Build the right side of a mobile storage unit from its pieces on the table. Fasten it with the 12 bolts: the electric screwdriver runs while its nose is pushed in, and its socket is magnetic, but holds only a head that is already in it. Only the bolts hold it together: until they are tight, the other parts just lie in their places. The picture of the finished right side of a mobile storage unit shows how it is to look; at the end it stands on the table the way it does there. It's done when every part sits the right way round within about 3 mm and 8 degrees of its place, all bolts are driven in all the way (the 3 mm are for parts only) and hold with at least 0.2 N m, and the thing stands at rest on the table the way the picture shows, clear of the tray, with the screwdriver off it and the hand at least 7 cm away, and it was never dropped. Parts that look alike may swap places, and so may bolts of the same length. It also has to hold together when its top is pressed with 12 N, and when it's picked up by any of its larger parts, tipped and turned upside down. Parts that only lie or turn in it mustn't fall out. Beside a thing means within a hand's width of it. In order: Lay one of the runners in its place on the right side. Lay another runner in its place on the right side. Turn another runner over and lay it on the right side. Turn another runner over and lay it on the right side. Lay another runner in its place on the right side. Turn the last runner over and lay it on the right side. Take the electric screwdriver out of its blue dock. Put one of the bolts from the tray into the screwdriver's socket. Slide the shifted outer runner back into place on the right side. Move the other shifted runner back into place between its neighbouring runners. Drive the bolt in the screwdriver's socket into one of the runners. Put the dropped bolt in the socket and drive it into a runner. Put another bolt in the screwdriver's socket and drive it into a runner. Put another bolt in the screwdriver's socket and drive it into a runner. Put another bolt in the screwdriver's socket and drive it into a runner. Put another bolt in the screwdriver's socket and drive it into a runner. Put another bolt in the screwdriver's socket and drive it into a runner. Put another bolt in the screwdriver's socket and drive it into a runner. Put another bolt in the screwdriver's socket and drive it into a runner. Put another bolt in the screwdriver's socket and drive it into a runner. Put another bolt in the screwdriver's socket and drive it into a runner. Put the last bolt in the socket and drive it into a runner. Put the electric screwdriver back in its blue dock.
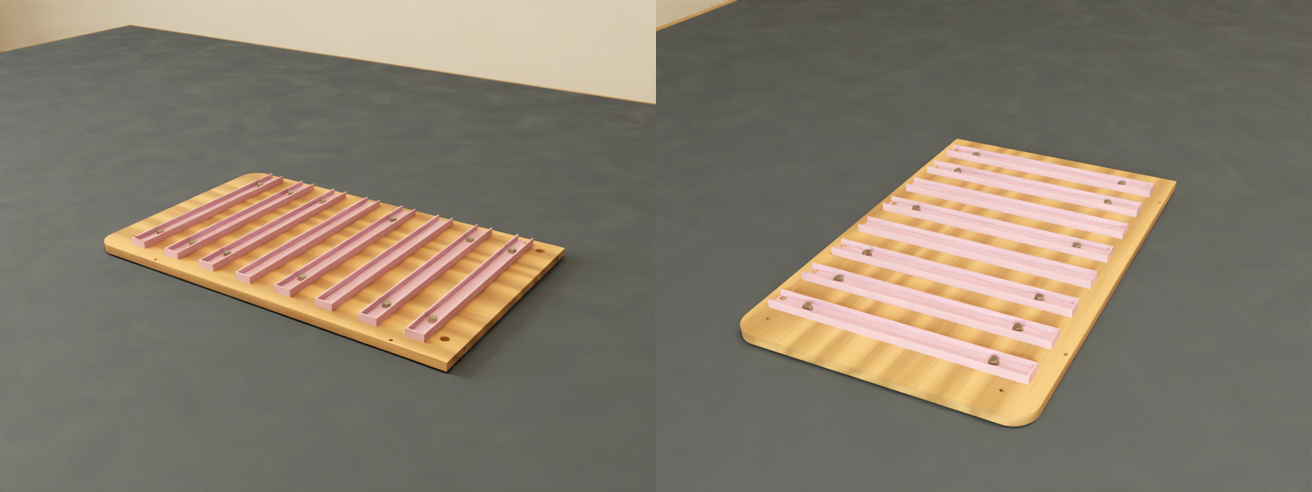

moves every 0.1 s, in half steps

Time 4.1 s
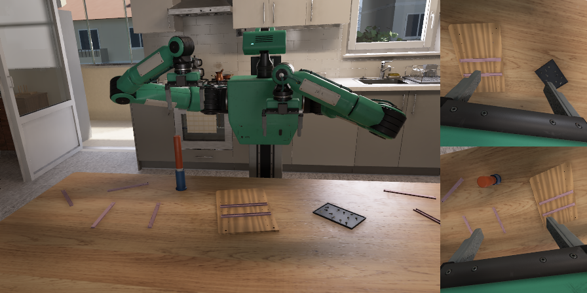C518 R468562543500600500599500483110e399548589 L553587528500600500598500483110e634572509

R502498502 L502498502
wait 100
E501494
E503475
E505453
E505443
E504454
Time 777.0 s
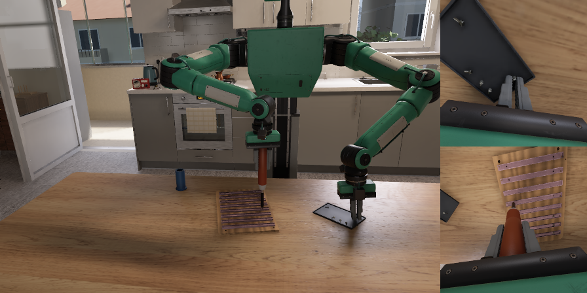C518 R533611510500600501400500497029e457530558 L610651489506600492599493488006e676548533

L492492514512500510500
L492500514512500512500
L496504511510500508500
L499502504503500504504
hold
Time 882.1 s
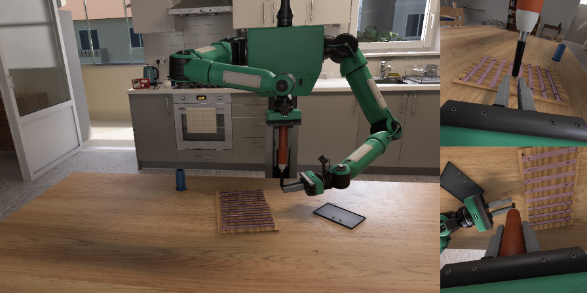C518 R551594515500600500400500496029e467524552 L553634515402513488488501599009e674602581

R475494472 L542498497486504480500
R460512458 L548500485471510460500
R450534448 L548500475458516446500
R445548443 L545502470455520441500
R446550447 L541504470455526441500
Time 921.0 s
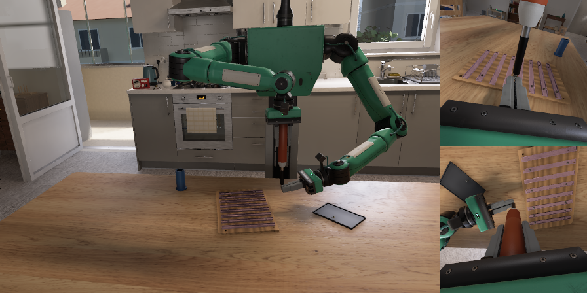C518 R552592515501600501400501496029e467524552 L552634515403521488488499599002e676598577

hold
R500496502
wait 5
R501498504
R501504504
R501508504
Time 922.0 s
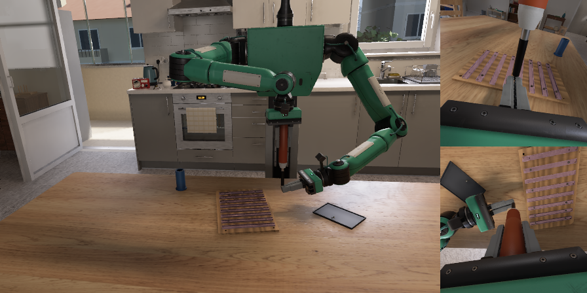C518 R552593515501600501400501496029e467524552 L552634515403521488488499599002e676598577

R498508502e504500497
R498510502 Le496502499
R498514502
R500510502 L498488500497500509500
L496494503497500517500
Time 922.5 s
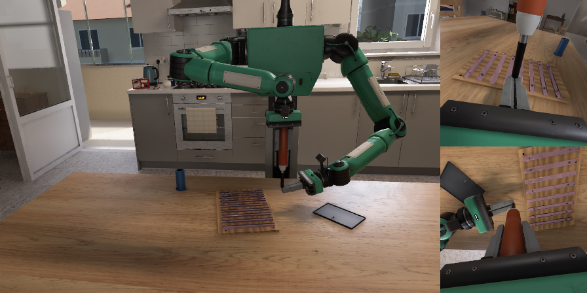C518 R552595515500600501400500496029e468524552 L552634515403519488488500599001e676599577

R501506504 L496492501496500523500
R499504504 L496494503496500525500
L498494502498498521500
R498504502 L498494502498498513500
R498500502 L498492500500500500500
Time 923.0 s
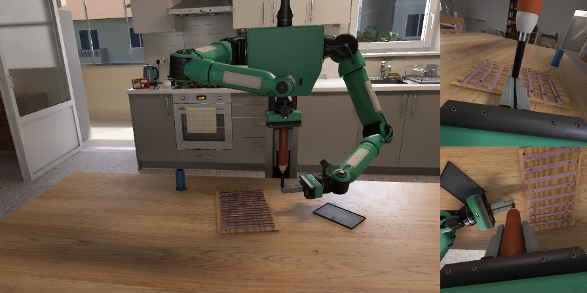C518 R552595515501600501400501496029e468524552 L551634515401504488488500599002e668606586

R498496502 L500494502502500487500
R498494502 L502494502502500486500
L502494502501500492500
R499500504
hold
hold
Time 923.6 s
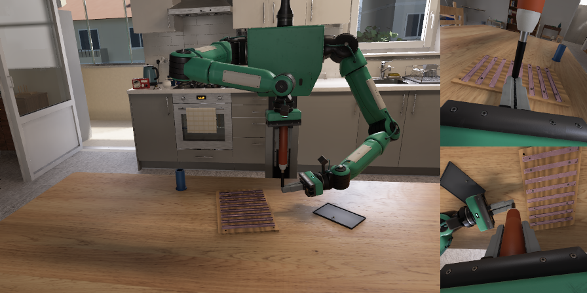C518 R552594515501600501400501496029e467523552 L552634515402513488488500599002e672603582

hold
hold
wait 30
L498496502500500500514
L498496502500500500512
hold
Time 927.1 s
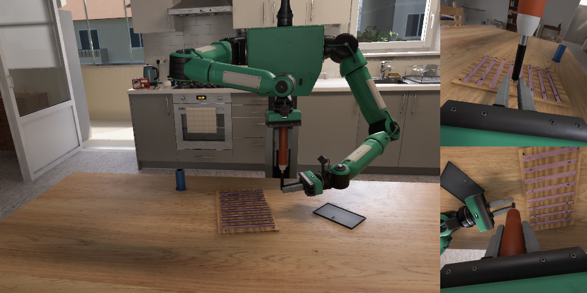C518 R552595515501600501400501496029e467524552 L551634515402513488488500599014e673603582

hold
hold
hold
R498494498 L505500503
R492488489 L517498503504500497500
R483486474 L529496503515498491496
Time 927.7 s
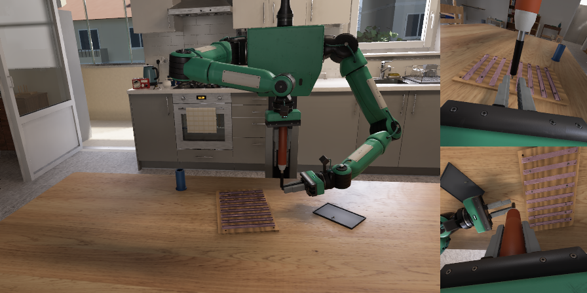C518 R551594514501600501400501496029e467523552 L554634515402514488488497599014e674602582

R469500451 L534496498535494482500
R458518434 L535500494552488475500
R453532427 L532502486560482471500
R453536429498500502500 L528504487560480469500
R459534440 L525502490556478472500e517370379
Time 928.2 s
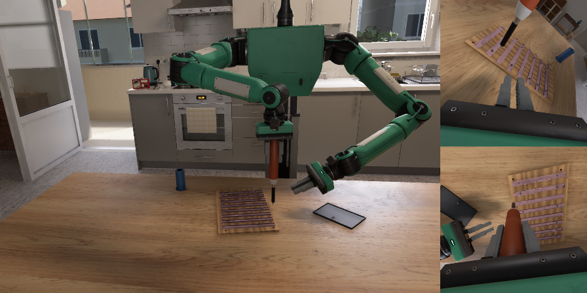C518 R540601496500600501400500496029e467527552 L562634512410542489469458585010e688580562

R467532451 L523502490552476473500e498368387
R473530460 L521502492548476473500
R481522473 L517500491545474476500
R487514486 L515502491541472477500e439368409
R491510494 L515502491538472475500
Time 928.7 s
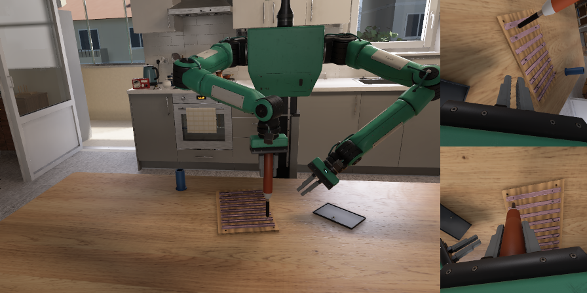C518 R535608487500600501400500496029e470531551 L567635509424564490442438553010e681546535

R494506499 L515502491540468473500
L517502491541462470500
R498496502 L515504491536466473500
L510502496524476484500
L504502501512486490500
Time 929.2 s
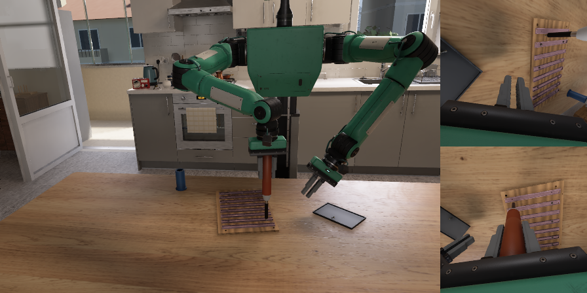C518 R534609487500600501400500496029e470531551 L570636506440579493421441516010e659518522

L504500501509490492500
L502500502509490492500
L502500502509490492500
L502498500509490492500e494502499
Re504502499 L502500500509488492500
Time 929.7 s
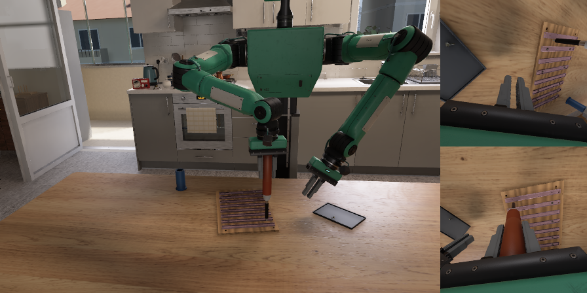C518 R534609487500600501400500496029e470532551 L571637506446584494416446505010e652513521

L506500499507488493500e504508499
L502494498507488495500
L507504503509486492500e523528502
L510500496517468483500e513518502
Re506502499 L515504493528448473500e514532502
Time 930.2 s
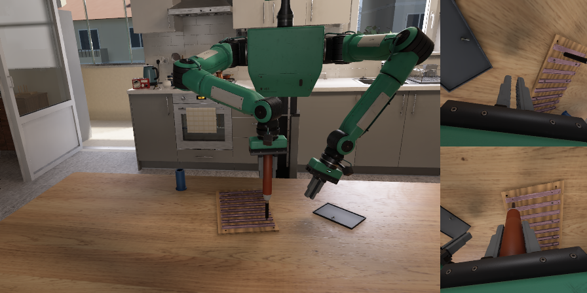C518 R534609487500600501400500496029e470531551 L573638504456590494412456481010e653514521

R499498504 L519506491531436468500e523548504
Re506496497 L522502486529432467500e519552505
L525510490525430467500e513566506
L526504483519428468500e494546501
L528512487515426469500e480540500
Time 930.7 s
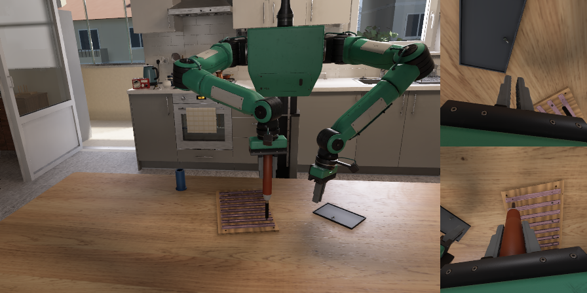C518 R534609487500600501400500496029e470531551 L580639499487599498436490424010e657526522

L526510485511426470500e475534498
L530510485506424479500
L530520487504422489500
L532522484501424496500
L530526485500432500500
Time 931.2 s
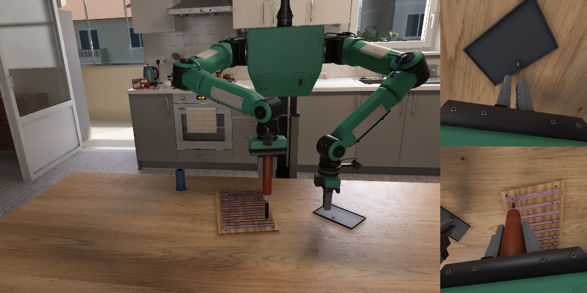C518 R534609487500600501400500496029e470531551 L587644495500600501499501400010e656532523

L520530488498456500500
L511530492
L504520499500498500500
hold
hold
hold
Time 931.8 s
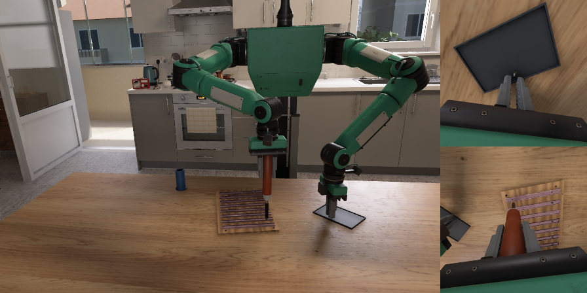C518 R534609487500600501400500496029e470531551 L589650493500600500512501401010e656536523

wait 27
R500496502
R500500498 L500498502498500502500
R501504494 L502498502497500505500
R503504491 L505498503494500509500
R503502491 L507498505492502512500
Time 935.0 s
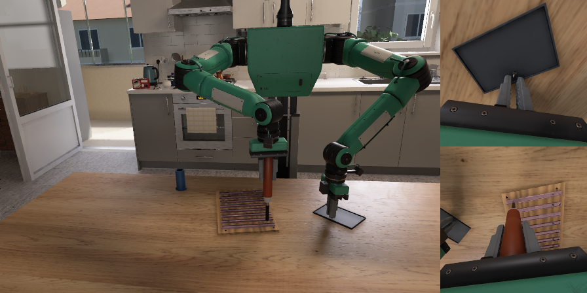C518 R535610485500600501400500496029e471532551 L590650493495600497511498401010e659536524

R501502496 L507498505492502512500e530514511
R500500498 L505498503494502509500
R500498502 L505502503e516518509
L503504504498500502500
L503508504
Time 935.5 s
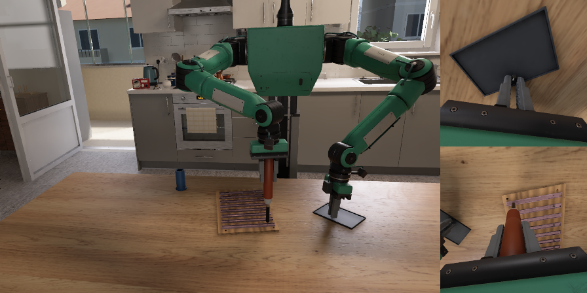C518 R535611485500600501400500496029e472532550 L591650493489599494511495401010e665539526

L502508502
L500506502
hold
hold
L498498502500500500497
hold
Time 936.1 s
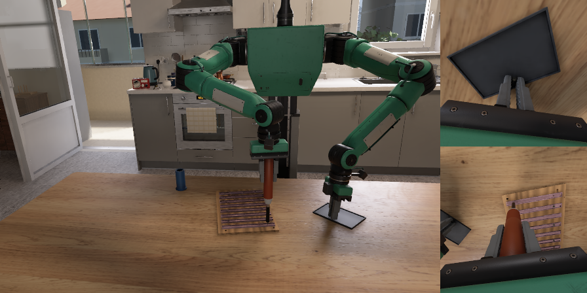C518 R535611485500600501400500496029e472532550 L591652493489599494511495401007e665540527

hold
L501498504
hold
L500498502
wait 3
L503494506503500493500
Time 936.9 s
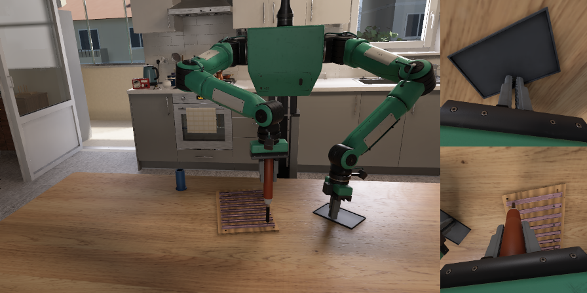C518 R535611485500600501400500496029e472532550 L591652493489599494511495401007e665540527

L508490509506500489500
L510494508508500486500
L510502510508500486500
L507504507506500491500
L503500506503500495504
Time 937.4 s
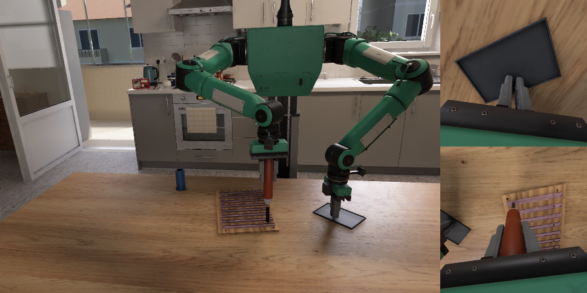C518 R535611485500600501400500496029e472532550 L594652495499600500510500401007e661539525

hold
hold
hold
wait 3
L494492501
L490486500
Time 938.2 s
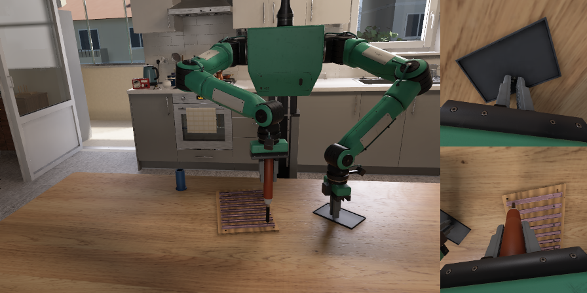C518 R535611485500600501400500496029e472532550 L593651495500600500510500401011e661539525

L492486501
L496492503
hold
hold
hold
hold
hold
L500498502
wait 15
L500498502500500500503
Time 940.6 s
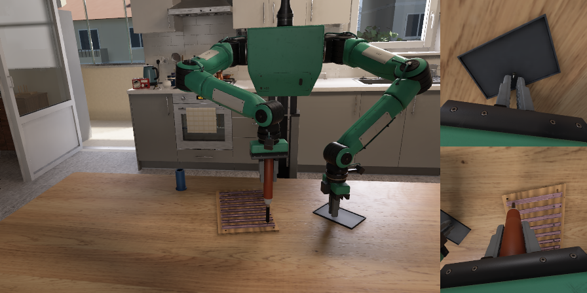C518 R535611485500600501400500496029e472532550 L592650495500600500510500401011e661538525

R498496502 L498504502500502500500
L498510502500504500495
L498512502
L501510504
R500496502 L501506504
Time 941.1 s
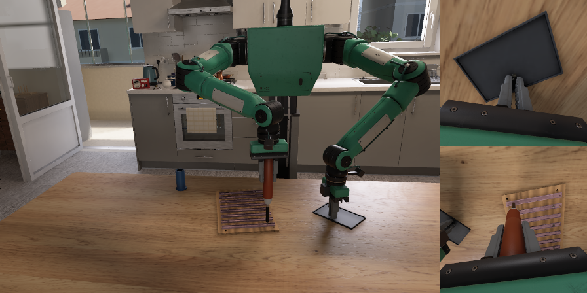C518 R534611485500600501400500496029e472532550 L592652495500600501509501400007e660540525

hold
hold
L500500502500500500493
hold
hold
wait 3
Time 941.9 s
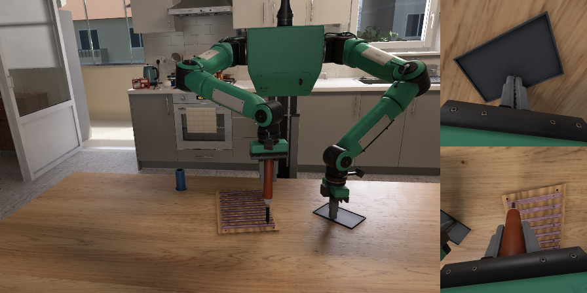C518 R535611485500600501400500496029e473532550 L592652495500600500509500400002e660540525

hold
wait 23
R498498502
R498500502
R498502502
R500504502
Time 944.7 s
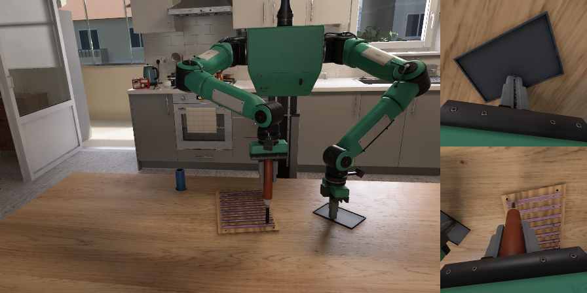C518 R534611485500600501400500496029e472533550 L592652495500600501509501400002e660540525

R500504502
R500506502
hold
hold
hold
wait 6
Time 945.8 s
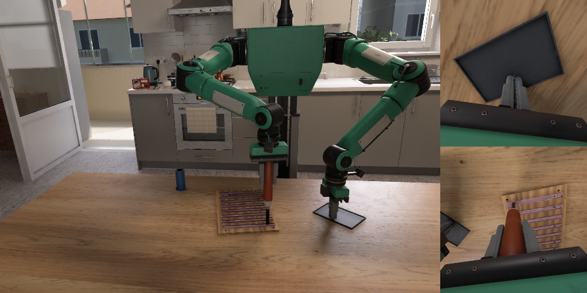C518 R535613484500600501400500496029e473534550 L592652495500600500509500400002e660540525

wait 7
L500498502
R498504502 L498488502498502500500
R500508502 L497476505498508500500
R500510502 L497464505500526500500
L497458507502546500500
L492454512500562500500e501468494
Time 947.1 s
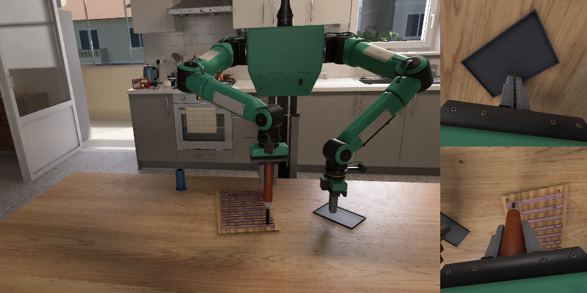C518 R535614484499600501400499496029e473534550 L592646496500600500490500400002e661536525

R498506502 L489458518500572500500
R498506502 L484462523499574506500
L482468525496574513500
L482474525493572519500e528486507
R500506502 L480478526490572522500
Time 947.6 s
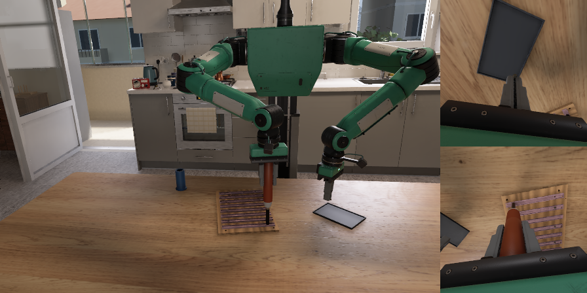C518 R534614484500600501400500496029e473534550 L588637501492600499431494428002e666529525

L482482524486570525500
R500508502 L480486526484570525500
L482490524480568526500
L480492524476568527500e533506513
R498506502 L482494524472566527500
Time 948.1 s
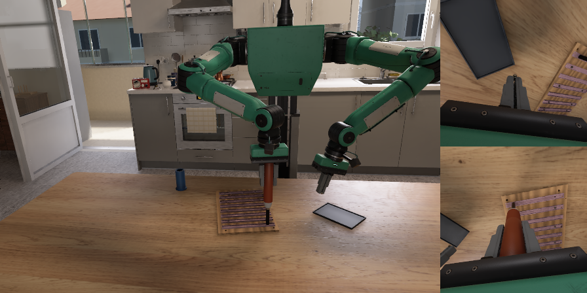C518 R535614484499600501400499496029e474535550 L583634507468595496407467485002e675530529

L479496522470564528500
L479496520466562528500e523510514
L477498520462560529500
L477496518458558530500e519520515
L476498516456554528500e526540522
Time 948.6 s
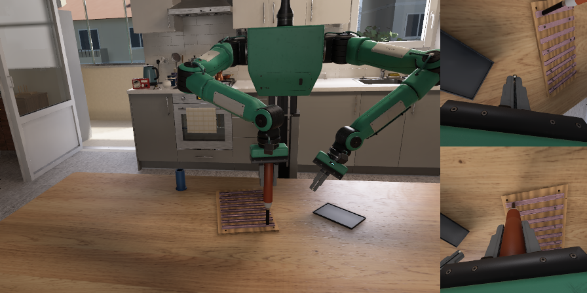C518 R535614484499600501400499496029e474534550 L577633512442581493427451547002e682533533

L474498515456548526500e525550524
R498506502 L476500514458540526500e513540516
R498506502 L475498510461534523500e496518503
L475498508465528520500e507540515
L475498508468522516500
